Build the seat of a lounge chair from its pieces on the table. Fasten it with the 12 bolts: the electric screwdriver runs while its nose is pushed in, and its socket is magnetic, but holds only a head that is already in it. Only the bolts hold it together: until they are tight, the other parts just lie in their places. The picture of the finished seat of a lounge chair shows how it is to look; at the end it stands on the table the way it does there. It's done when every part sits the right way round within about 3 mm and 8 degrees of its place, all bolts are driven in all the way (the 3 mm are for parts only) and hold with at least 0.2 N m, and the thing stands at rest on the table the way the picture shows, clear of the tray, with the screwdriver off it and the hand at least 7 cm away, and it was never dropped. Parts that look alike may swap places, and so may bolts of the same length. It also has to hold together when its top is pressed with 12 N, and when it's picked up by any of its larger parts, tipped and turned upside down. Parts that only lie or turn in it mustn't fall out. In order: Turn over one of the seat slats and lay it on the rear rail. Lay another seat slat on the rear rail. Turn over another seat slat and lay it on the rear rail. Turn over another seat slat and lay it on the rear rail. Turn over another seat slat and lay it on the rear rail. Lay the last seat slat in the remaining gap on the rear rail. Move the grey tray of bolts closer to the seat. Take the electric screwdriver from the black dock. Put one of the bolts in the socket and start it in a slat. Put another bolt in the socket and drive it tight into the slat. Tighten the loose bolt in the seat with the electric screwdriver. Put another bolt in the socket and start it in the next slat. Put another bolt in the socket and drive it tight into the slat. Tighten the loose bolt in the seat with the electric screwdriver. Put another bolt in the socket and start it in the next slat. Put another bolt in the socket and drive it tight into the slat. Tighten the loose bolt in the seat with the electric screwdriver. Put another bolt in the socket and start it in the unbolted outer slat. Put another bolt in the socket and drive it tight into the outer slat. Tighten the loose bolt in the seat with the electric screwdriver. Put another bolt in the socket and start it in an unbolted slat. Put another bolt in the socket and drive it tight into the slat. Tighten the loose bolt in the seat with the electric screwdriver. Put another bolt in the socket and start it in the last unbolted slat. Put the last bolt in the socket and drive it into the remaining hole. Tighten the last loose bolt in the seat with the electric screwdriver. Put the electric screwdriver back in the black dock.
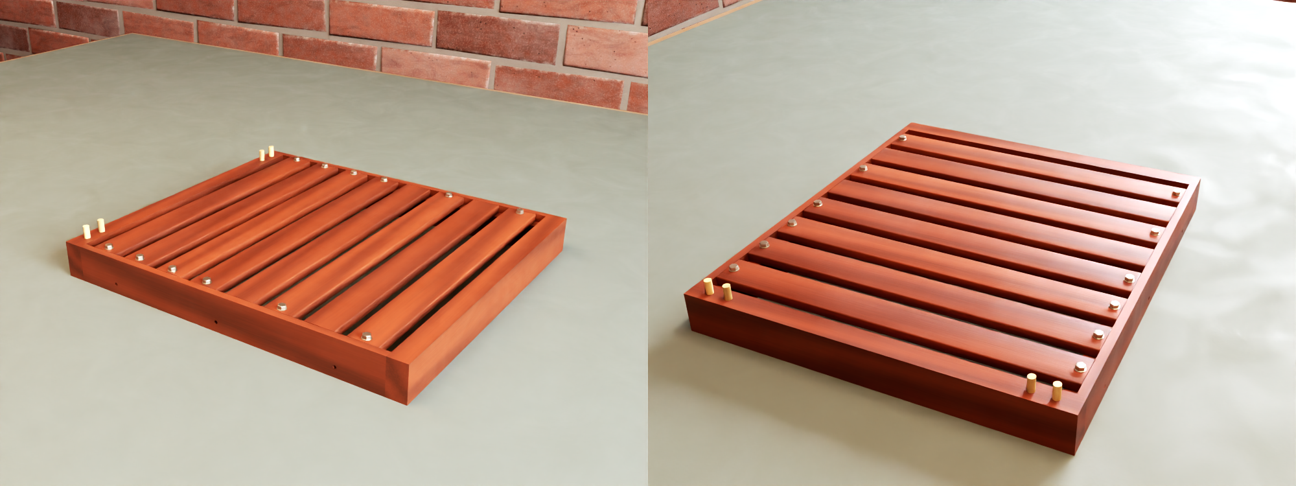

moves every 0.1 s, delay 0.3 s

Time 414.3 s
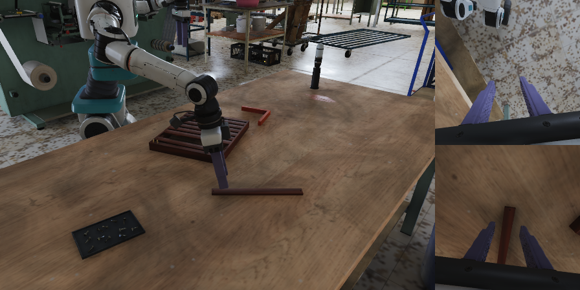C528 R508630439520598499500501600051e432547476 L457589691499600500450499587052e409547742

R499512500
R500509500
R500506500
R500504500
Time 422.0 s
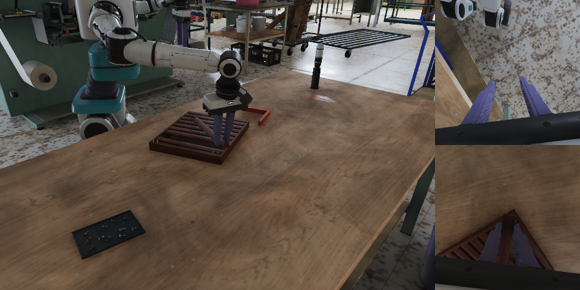C528 R506623483491598517414501448023e438548479 L457589690499600501450499587052e409547741

R500506515500477500500
R500507510500485500500
R500508505500492500500
R500507502
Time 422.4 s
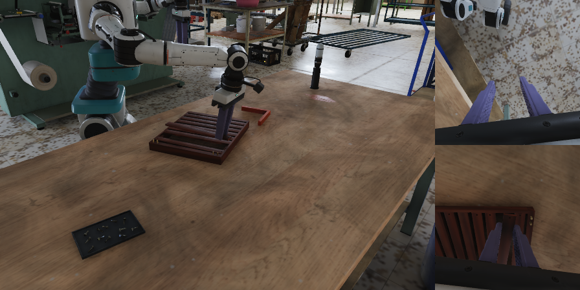C528 R506623494484598509454501411023e443549482 L457589690499600501450499587052e409547741

hold
R500501500
hold
hold
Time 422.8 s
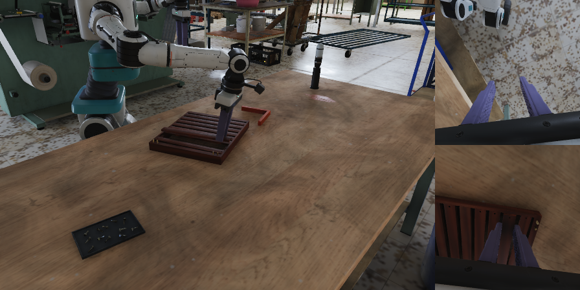C528 R506626496483598507463500407023e444550483 L457589690499600500450499587052e409547741

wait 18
R499502500
R498504500
R496507500
R495509501
R497509501
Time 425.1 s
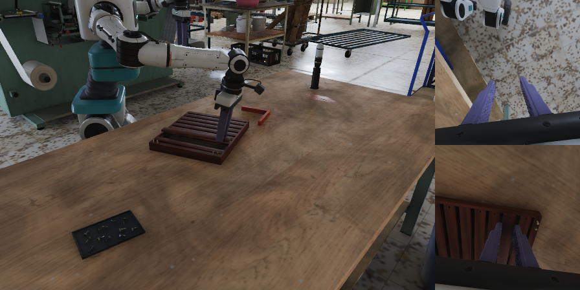C528 R506626496483598507463500407023e444551483 L457589691499600500450499587052e409547741

R499508500
R499506500
R498504501
hold
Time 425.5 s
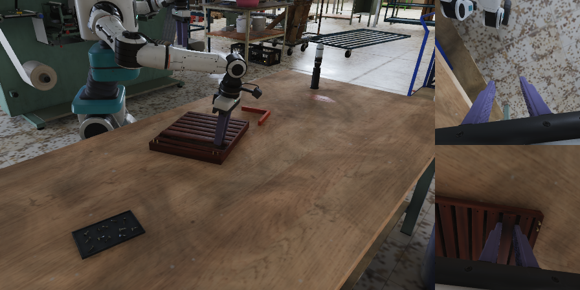C528 R505630496483598507463500407023e443551482 L457589690499600500450499587052e409547741

R498500501
R498500501
R498500501
hold
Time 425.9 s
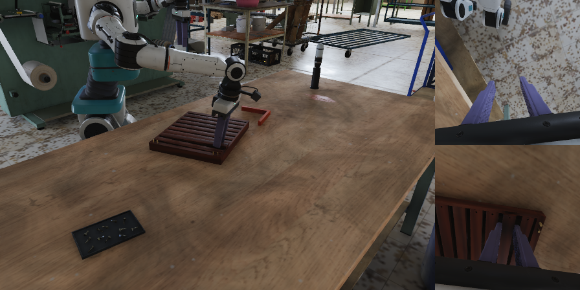C528 R504632496483598507463500407023e443552482 L457589690499600500450499587052e409547741

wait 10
R498500500500500501514
R498500500500500501505
hold
hold
R499500500
hold
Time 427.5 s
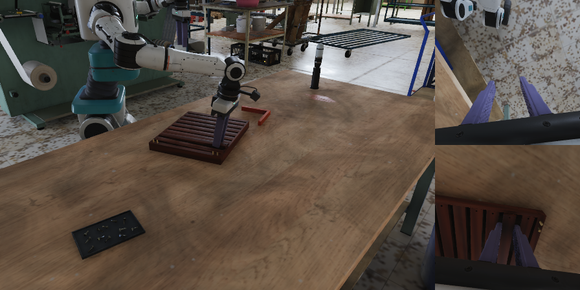C528 R503632496483598507463500407023e442551482 L457589690499600501450499587052e409547741

hold
hold
hold
hold
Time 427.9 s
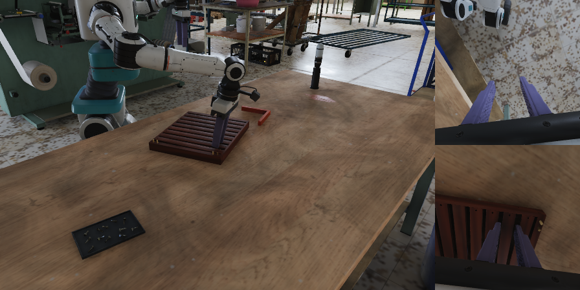C528 R503632496482598507463500407028e442551482 L457589690499600500450499587052e409547741

R500499500
R500497500
R502493499
R504487498
R509480497500500500524
R516473494
R520469492
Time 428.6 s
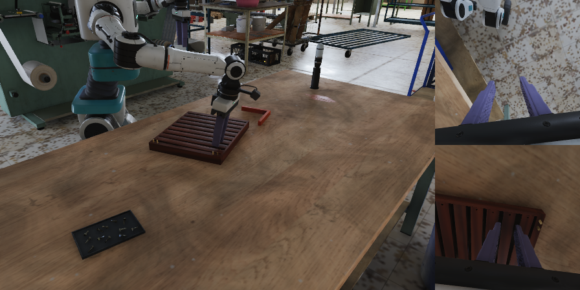C528 R503630496482598507463500407028e442551482 L457589690499600500450499587052e409547741

R522469491
R519473492
R514482495
R508490497
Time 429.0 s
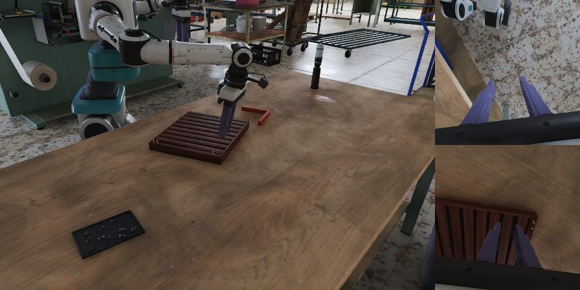C528 R510619494482598508463501407037e447550484 L457589691499600501450499587052e409547741

hold
hold
hold
hold
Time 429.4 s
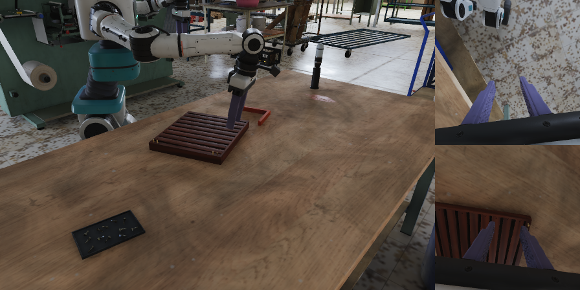C528 R516611491482598508463501407052e453548489 L457589691499600501450499587052e409547741

hold
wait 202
B495500500
B482500500
B468500500
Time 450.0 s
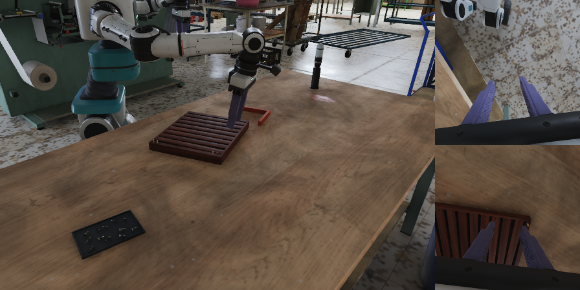C528 R516611491482598507463500407052e453548489 L457589691499600500450499587052e409547741

B462500500
B467500500
B482500500
R503502502 L501501501 B496500504
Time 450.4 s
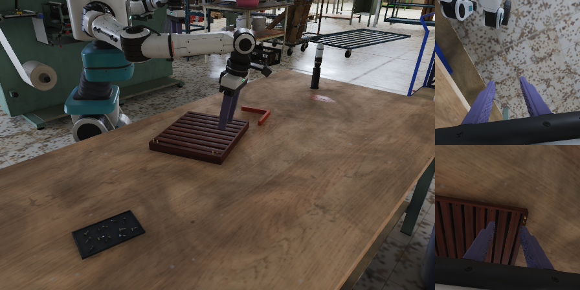C528 R507611490482598507463500407052e446548488 L448589689499600500450499587052e402547740

R507502506500499500500 L499501504500499501500 B502500515
R513500515500497500500 L492501508500497500500 B502500528
R517498523500495500500 L485500512500495500500 B501500541
R518499527500494500500 L483500513500495500500 B500500552
